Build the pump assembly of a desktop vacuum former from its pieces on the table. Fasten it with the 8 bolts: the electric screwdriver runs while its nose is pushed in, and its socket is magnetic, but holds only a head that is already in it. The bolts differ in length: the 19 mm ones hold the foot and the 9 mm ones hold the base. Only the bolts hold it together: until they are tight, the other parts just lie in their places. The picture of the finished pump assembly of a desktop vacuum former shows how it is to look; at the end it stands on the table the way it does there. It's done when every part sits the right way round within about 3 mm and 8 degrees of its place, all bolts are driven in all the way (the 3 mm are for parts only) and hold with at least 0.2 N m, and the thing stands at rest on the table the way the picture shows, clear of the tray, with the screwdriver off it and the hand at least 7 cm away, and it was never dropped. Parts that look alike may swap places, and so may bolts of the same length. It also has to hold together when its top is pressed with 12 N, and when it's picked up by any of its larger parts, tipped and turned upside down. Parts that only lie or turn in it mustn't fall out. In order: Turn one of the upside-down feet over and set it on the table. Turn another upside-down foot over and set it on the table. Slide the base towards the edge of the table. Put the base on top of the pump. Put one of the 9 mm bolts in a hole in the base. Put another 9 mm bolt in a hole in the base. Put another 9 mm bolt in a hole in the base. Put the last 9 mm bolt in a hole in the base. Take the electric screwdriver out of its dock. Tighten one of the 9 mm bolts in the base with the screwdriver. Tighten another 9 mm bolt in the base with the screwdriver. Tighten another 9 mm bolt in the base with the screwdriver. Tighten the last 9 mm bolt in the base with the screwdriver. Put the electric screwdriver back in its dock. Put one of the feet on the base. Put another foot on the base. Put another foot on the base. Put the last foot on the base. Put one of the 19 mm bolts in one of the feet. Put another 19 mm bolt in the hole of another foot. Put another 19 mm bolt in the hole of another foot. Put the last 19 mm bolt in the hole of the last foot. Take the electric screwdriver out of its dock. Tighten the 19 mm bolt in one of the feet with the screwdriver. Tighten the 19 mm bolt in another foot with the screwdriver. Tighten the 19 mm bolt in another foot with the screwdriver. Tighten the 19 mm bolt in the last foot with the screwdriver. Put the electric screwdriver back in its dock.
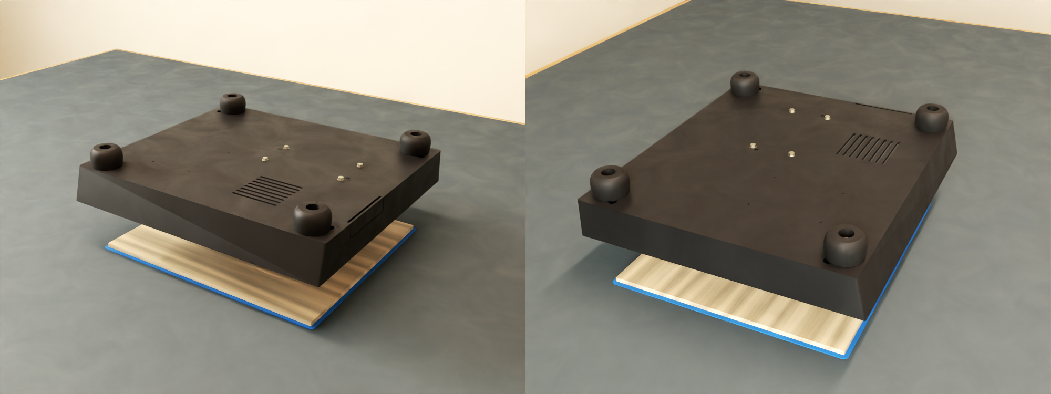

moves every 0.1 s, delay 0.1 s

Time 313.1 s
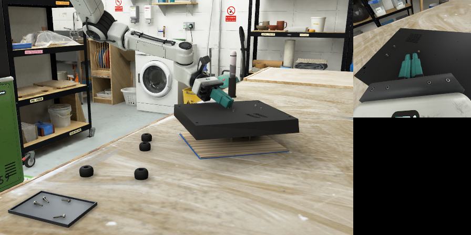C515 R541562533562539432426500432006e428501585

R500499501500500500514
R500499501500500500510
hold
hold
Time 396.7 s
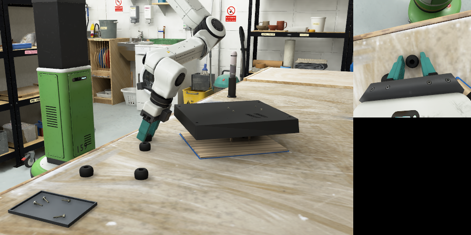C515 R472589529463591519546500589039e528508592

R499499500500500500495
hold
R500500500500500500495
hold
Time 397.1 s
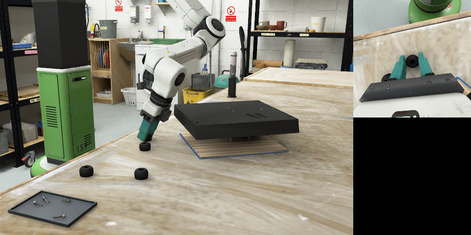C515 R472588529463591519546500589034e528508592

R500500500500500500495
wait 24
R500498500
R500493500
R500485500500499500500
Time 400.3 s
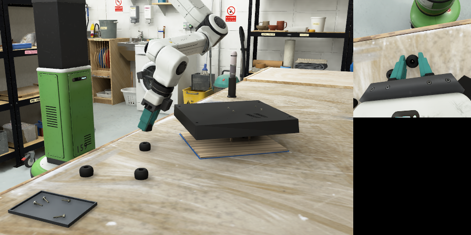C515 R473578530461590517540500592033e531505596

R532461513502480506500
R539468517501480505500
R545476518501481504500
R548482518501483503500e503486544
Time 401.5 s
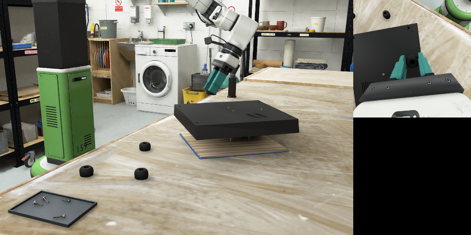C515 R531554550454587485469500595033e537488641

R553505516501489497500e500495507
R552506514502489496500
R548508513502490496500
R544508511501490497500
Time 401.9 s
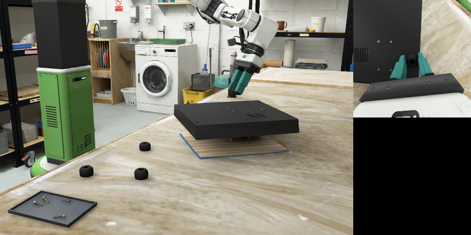C515 R553556556460590480454500589033e538485643

R530508508501492498500
R517507504501495498500
R506505501
R502502500500499500500
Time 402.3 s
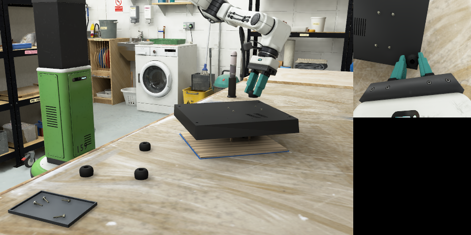C515 R564560559465591478446500584033e539485642

R500500500
hold
hold
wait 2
R500502499
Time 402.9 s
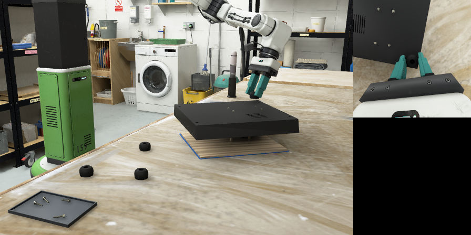C515 R564560559464591477446500584033e539485642

R500507498
R500509498
R501506500
R501503500
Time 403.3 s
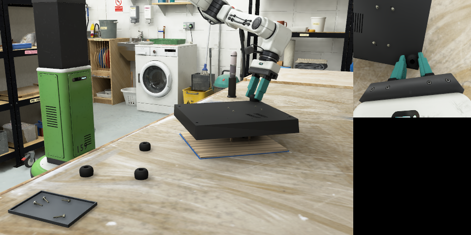C515 R564563559464591477446500584033e539486640

R500501500
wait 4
R499500500500500500514
hold
hold
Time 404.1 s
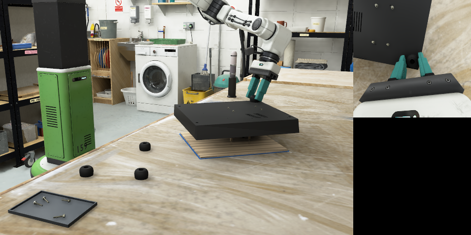C515 R565563559465591477446500584033e538486640

R500500500
hold
hold
hold
hold
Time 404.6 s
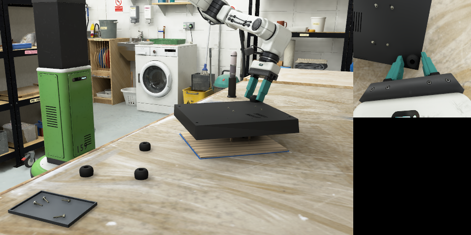C515 R565563559465591477446500584047e538486640

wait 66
R501495500
R502488500
R494481498500502499500
R482477494500505499500e500495506
R467480487501510498500
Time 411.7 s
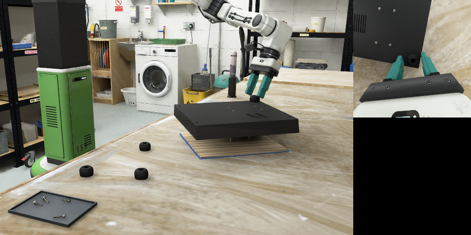C515 R563558558465591478447500585047e539484642

R455485481501516498500
R447490479501521498500
R445493478501524498500
R445496478501525498500e510502473
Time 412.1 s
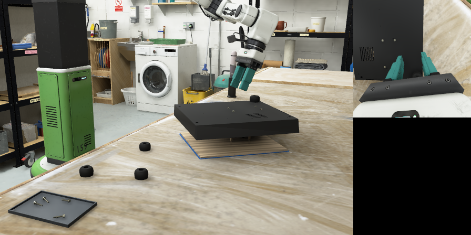C515 R544552550464592488470500595047e542483637

R447499477501526498500
R448501476500527499500
R449502475500528499500e508504454
R450504475500529500500
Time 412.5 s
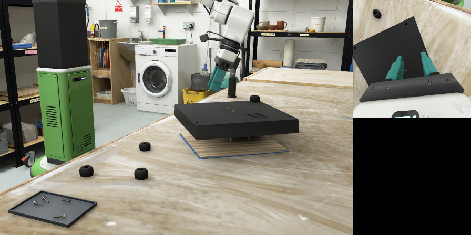C515 R522552540465593503508500600047e546484621

R451508475500530500500
R452512474500531500500
R453514473500532501500e493508435
R455517472500534501500
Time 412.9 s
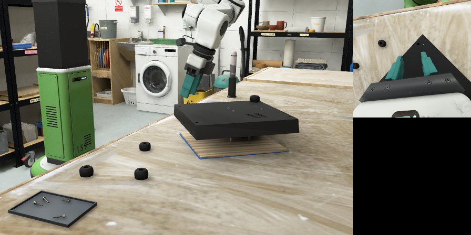C515 R504555531469594516545499589047e547485602

R456520472501535502500
R459523471502536502500
R462527471502536502500e463506432
R469531473502536501500
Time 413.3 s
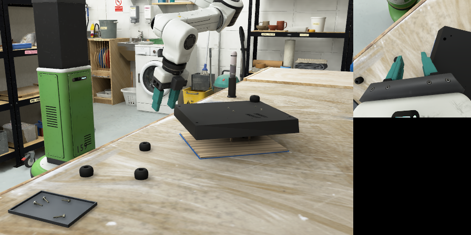C515 R486563519479592532583500555047e539487572

R476533477502534501500
R485529483501526500500
R492523491500515500500
R498514497500507500500
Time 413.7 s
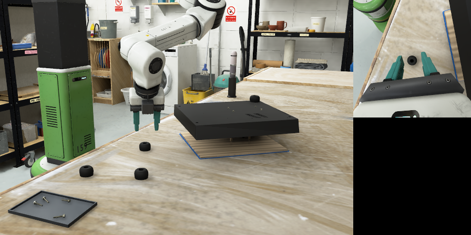C515 R475577509496591542600500509047e520490549

hold
hold
hold
hold
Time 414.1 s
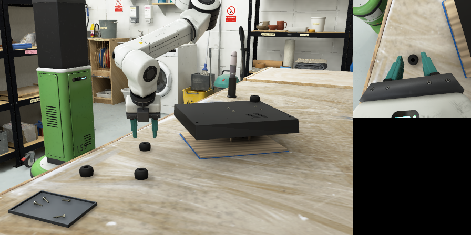C515 R475580508498591542600500505047e519490548

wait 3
R500502500
R500507500
R499513500
R499518500
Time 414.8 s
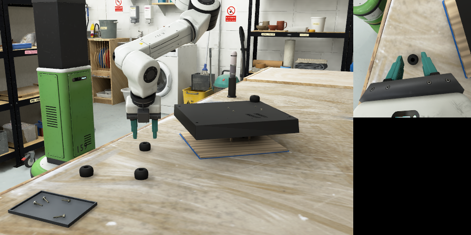C515 R475582508498591542600500505047e518491548

R499518500
R499513500
R500507500
R500503500
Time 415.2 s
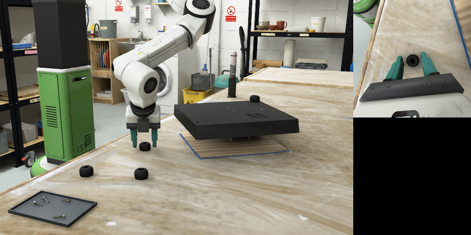C515 R474588508498591542600500505047e515494547

hold
hold
R500499500499500500495
hold
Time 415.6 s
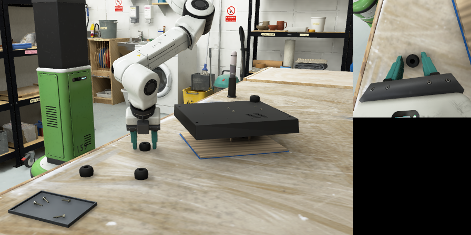C515 R474589508498591542600500505047e515494548

R500500500500500500500
hold
hold
R500499500500500500495
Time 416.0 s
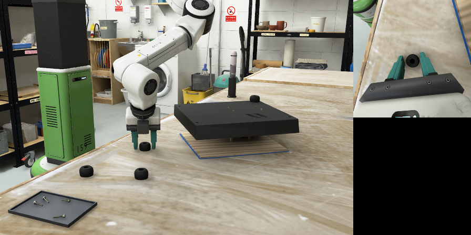C515 R474589508498591542600500505042e515494548

Re499503502
R500500500500500500495
hold
R500500500500500500495
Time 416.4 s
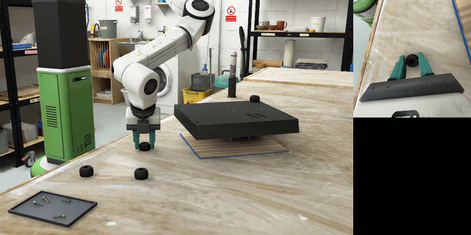C515 R474589508498591542600500505033e515494548

hold
R500500500500500500495
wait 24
R500498500
R499492501
R500481501500498499500
R502468499501495500500
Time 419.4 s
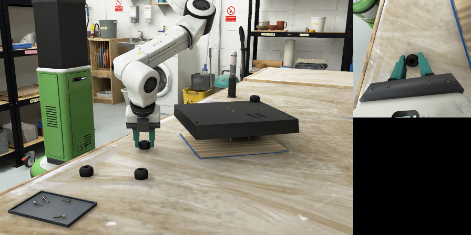C515 R474585508498591542600500506033e517493548

R508459497503489501500
R517455495507482501500
R527456494510476502500
R535463493512471504500e519489511
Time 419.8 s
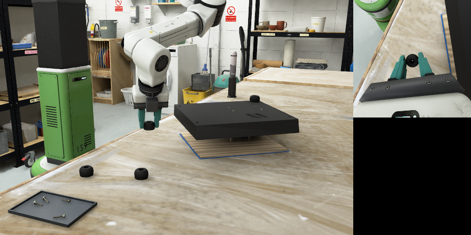C515 R481567506486587547596500530033e526485551

R542471493512468506500
R548479493511467507500
R552484494509466507500
R553488496507466507500
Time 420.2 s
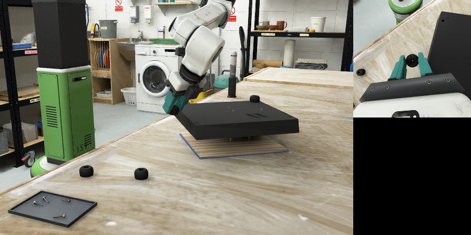C515 R500557503455577545571500570033e533483557

R554491497504466505500
R553493497502467503500
R553495497501468502500
R554496498500468500500
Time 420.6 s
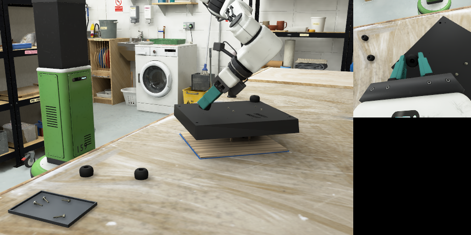C515 R523554502434572521530500595033e540482567

R554496499499468497500
R554496498499468494500
R553497498501468493500
R554499500502468491500
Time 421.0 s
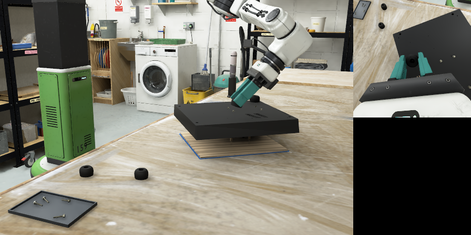C515 R543553502435576493489499599033e544481577

R554501502503467489500
R554503503505467488500
R552506503506468489500e504499519
R546510503507470490500
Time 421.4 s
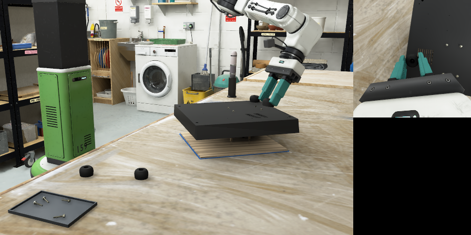C515 R568554503459586470440499580033e549479590

R535513503506475492500
R520514502504483495500
R508513501502491498500
R502508500
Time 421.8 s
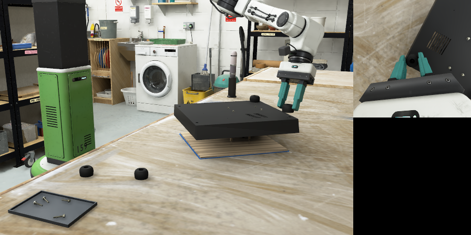C515 R579560504474591467421499561033e549480592

hold
hold
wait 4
R499502500
R498506499
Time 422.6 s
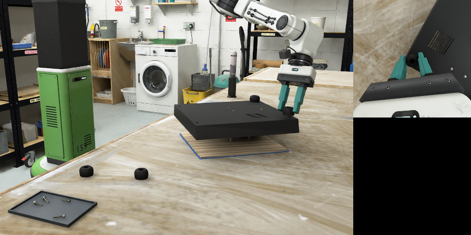C515 R579561504474591467420499561033e548480591

R497507499
R499506500
hold
R500501500
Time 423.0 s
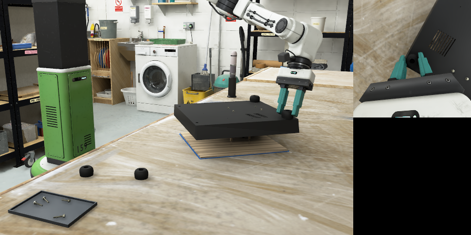C515 R578563503474591467420499561033e548482590

hold
hold
hold
R500501500500500499514
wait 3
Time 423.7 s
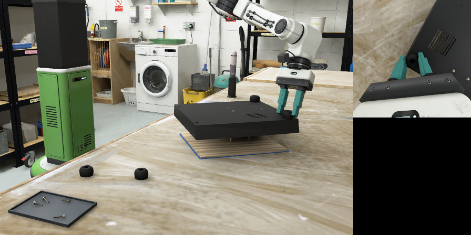C515 R578563503475591467420500561033e548482591

hold
hold
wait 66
R500499500
R500494501
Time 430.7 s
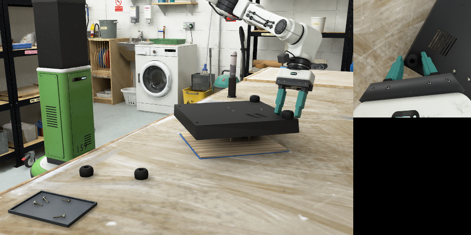C515 R578563503475591467420500561047e548482590

R500488501
R495482496498501502500
R487478488496503503500
R475481479494504505500
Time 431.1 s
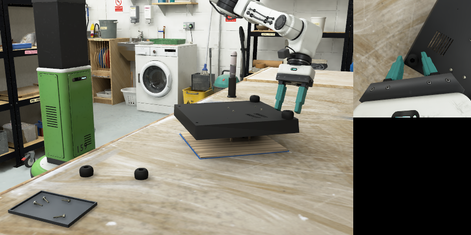C515 R577559503474590466421500561047e549480592

R465488471493505506500
R457494467493505506500
R454497468493505506500
R454500471494505505500
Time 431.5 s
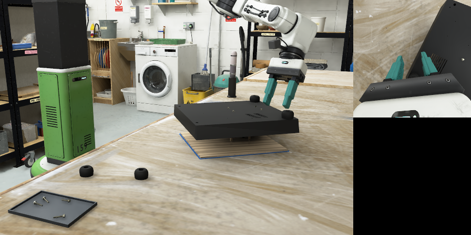C515 R562553490464584459426500567047e547482589

R454502472496505504500
R453504473497504503500
R452506474498504503500
R452508476499504501500
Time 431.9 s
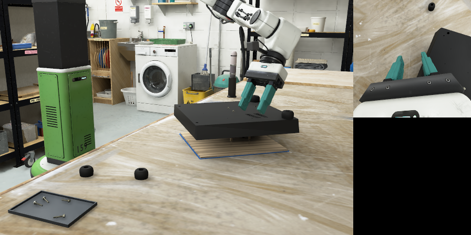C515 R545554480457580457430500571047e544485584

R452509477500504500500
R451511478501504499500
R452512480501504498500e485509478
R451513482502504497500
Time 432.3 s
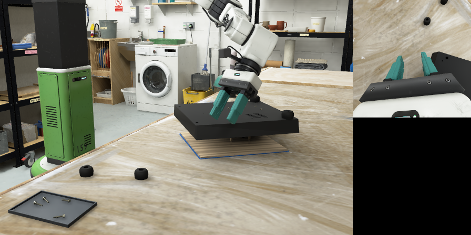C515 R524558470454579460434500575047e539488575

R451514483503504496500
R450515485503504495500
R449516487503504495500
R450519488504504494500
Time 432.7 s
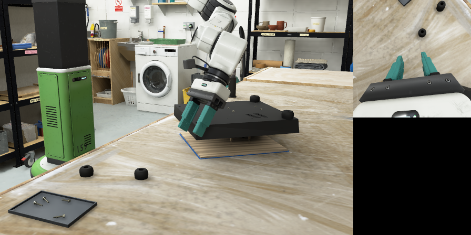C515 R501565462457584467439500580047e530491562

R451521488505503494500
R455523491504503494500
R460522493503503494500
R472519495502503496500
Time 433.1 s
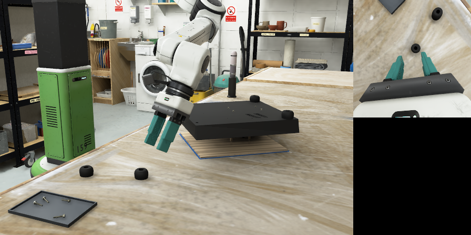C515 R483573457462589474443500582047e522492552

R484515497502502498500
R495509498
hold
hold
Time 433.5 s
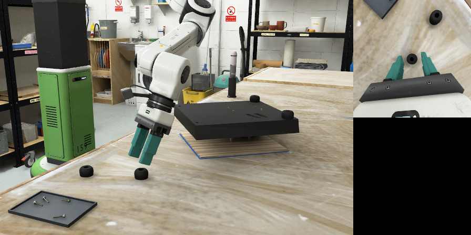C515 R475580456464591478446499584047e514493546

hold
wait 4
R500502500
R500507499
R500513499
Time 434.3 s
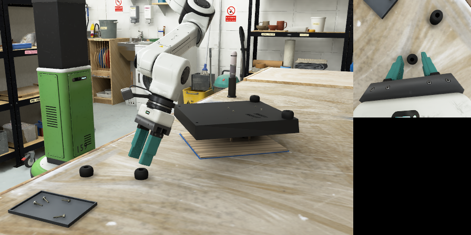C515 R475580456464591477445500584047e514493546

R500519499499500499500
R500519499
R500513499
R501506499500500500500
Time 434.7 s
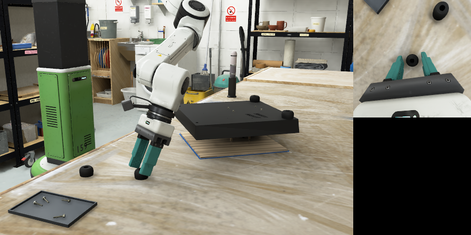C515 R475588455465591477446500584047e508496544

hold
hold
hold
R500500500500500500495
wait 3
